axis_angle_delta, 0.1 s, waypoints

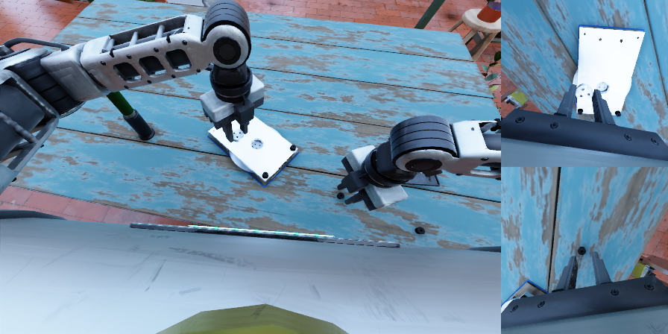R 253 -214 806, 0 0 -100, -94 -34 0, 27. L 362 55 873, -1 1 -100, 65 -76 -1, 30. Base. Head 4 64. Camera 102 4 1226, 44 3 -90, 7 -100 0

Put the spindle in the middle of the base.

right position: 0.0 0.0 0.1; rotation: 0.03 -0.32 -0.95 0.7
left position: 1.9 -3.7 -1.0; rotation: -0.04 -0.05 -1.00 11.7; gripper: 0.0
base: 0.0 0.0 0.0
